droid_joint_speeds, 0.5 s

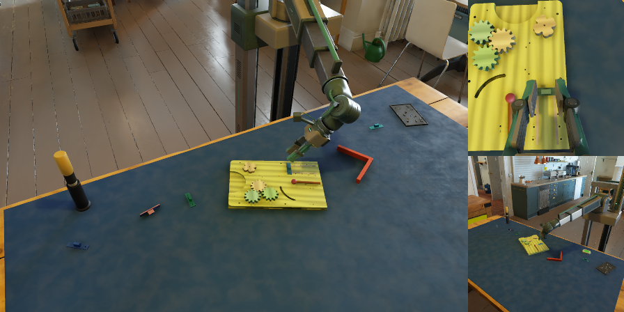R joints 19 77 125 112 -37 -85 -75, 626 -344 87, -28 -54 -79, -88 47 0, 25. Torso joints 693. Base. Camera 1318 -903 872, -66 33 -67, 45 89 0

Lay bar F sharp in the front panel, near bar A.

[0.00, 0.00, 0.001, 0.001, 0.00, 0.00, 0.00, 0.74, 0.000, 0.000, -0.033, 0.000]
